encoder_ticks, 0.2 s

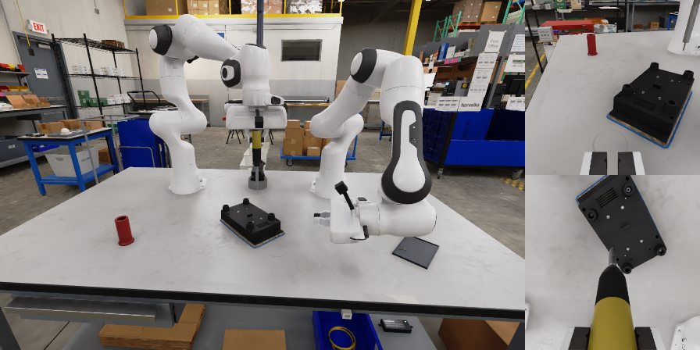R joints 37 -10 15 131 3 58 40, 362 25 326, 1 1 -100, 17 -99 -1, 30. L joints -24 36 18 119 63 83 28, 547 219 135, -21 -97 -13, -98 21 0, 7. Camera 1169 94 487, -94 -6 -34, -6 100 1
2465,1933,2215,3536,2081,2712,2501,30,1777,2459,2256,3406,2766,2995,2368,7

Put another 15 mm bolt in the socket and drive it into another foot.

2479,1858,2223,3639,2106,2687,2502,1,1777,2459,2256,3406,2766,2995,2368,9
